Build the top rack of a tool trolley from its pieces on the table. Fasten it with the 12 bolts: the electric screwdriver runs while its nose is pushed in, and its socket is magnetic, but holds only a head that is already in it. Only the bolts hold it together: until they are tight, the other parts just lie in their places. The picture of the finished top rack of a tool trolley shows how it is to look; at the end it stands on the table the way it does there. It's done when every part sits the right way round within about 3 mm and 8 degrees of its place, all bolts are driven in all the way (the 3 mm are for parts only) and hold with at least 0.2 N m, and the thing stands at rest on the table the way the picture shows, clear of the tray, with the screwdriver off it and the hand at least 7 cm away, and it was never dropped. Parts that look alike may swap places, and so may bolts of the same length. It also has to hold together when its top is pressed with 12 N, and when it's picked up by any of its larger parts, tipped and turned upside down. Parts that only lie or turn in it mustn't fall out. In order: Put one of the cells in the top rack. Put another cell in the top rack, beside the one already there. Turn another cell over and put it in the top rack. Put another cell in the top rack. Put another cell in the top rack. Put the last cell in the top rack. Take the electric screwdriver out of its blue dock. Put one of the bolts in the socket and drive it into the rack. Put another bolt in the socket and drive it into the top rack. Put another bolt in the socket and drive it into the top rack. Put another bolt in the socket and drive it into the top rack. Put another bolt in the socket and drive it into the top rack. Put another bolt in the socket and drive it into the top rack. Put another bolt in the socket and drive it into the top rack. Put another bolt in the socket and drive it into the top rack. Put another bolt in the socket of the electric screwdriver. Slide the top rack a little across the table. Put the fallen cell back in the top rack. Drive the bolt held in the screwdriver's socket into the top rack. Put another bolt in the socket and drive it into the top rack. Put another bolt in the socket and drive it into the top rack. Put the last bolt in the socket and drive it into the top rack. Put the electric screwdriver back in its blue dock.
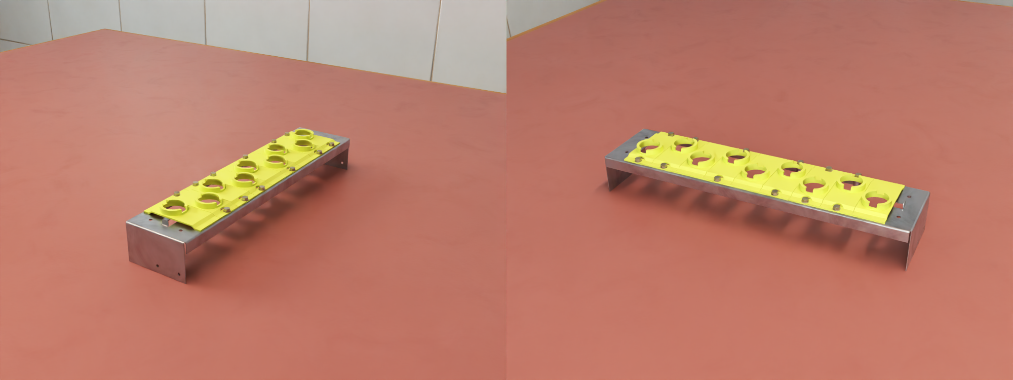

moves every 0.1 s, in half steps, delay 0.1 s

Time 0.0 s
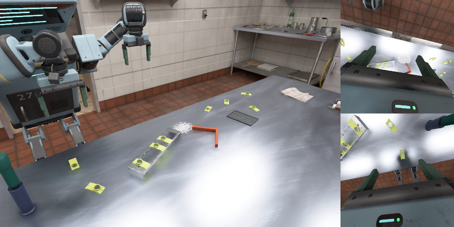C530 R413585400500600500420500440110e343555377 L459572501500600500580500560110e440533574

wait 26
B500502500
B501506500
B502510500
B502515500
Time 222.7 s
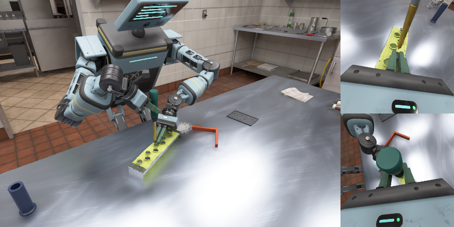C530 R486597424561571535549500413029e397604431 L484637425465545418408500539007e554590524

R519498465499552502500 L500510500
R521504461500558500500 L500512500
R518506466499554497500
R512512474501540496500
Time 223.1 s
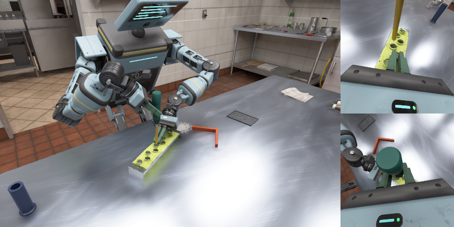C530 R490596417568572511516500401029e395604431 L484637425465544418408500539007e554590525

R508520484501522496500
R506524492501510498500
R502518497
R500510500
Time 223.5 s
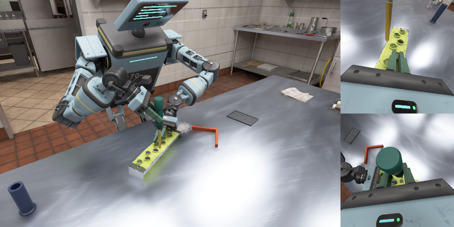C530 R492600413571571497495500400029e394608433 L484637425465544418408500539007e554591525

hold
hold
hold
hold
hold
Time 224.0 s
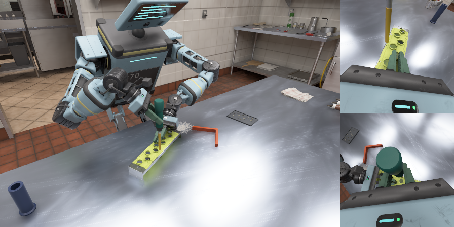C530 R492602414571571497495500400029e393608433 L484637425465544418408500539007e554591525

hold
hold
hold
hold
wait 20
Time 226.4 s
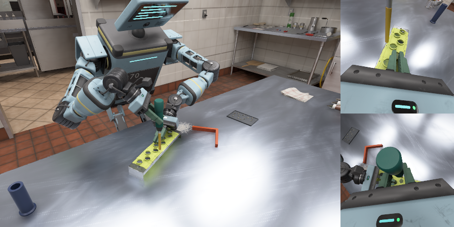C530 R492602414571571497495500400029e393608433 L484637425465544418408500539007e554591525

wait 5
R501500498
R499506497
R501510496
R499510497
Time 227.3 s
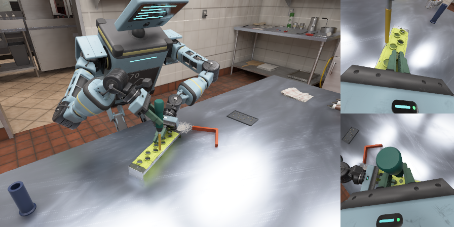C530 R492603413571571497495500400029e393608433 L484637425465544418408500539007e554591525

R501506498
hold
R500500500
hold
hold
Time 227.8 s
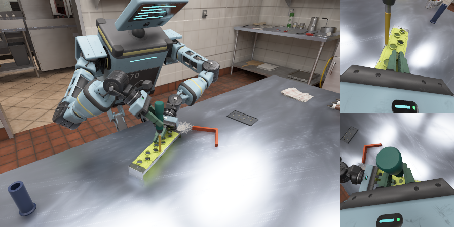C530 R492604413571571497495500400029e393609434 L484637425465544418408500539007e554591525

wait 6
R501502498
hold
hold
hold
R501500498
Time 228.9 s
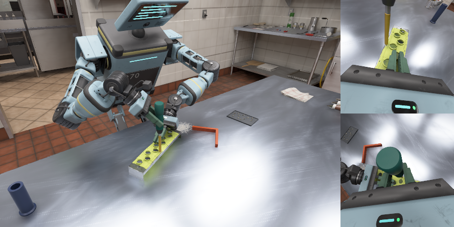C530 R492604413571571497495500400029e393609434 L484637425465544418408500539007e554591525

hold
R502502501
R499502502
R497502501
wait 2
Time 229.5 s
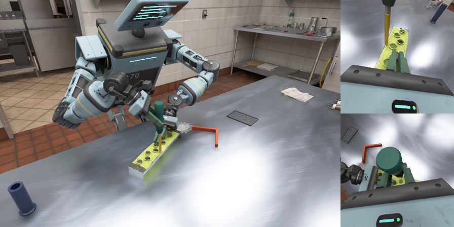C530 R492604413571570497495500400029e393610434 L484637425465544418408500539007e554591525

R499502497
hold
R499500497
R501500498
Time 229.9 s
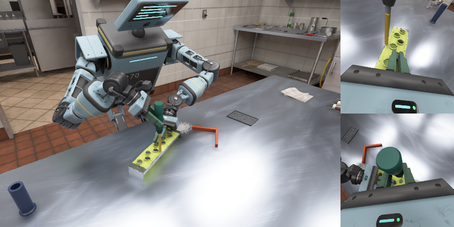C530 R492604413571570497495501400029e393610434 L484637425465544418408500539007e554591525

R502500497
R503498495
R503498499
hold
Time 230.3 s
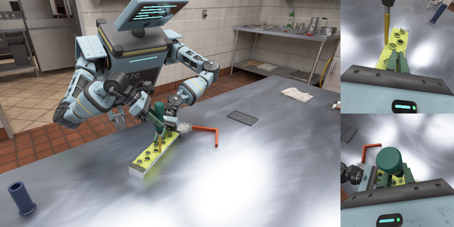C530 R492605413570571497495501400029e393609434 L484637425465544418408500539007e554591525

R498500503
R497502501
R497502498
R498500496
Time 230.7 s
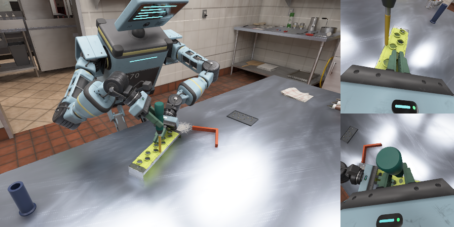C530 R492605413571571497495500400029e393610434 L484637425465544418408500539007e554591525

R501500496
hold
R501500498
R502500501
